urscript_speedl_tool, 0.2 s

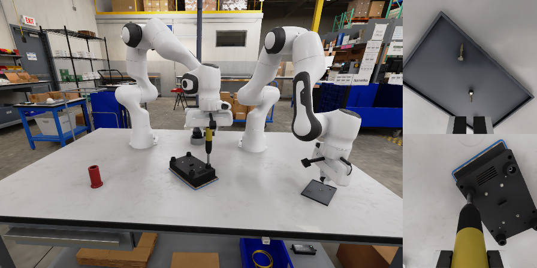R 34 272 766, 0 100 0, -99 0 -11, 30. L 504 428 647, -8 100 1, 7 0 100, 6. Camera 487, 0 34 94, 100 -1 0

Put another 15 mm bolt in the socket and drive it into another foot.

speedl(in_tool([0.000, 0.000, 0.000, 0.00, 0.00, 0.00]), a=5) # right
rq_move(253) # right
speedl(in_tool([-0.029, 0.000, 0.050, 0.00, -0.21, -0.01]), a=5) # left
rq_move(228) # left
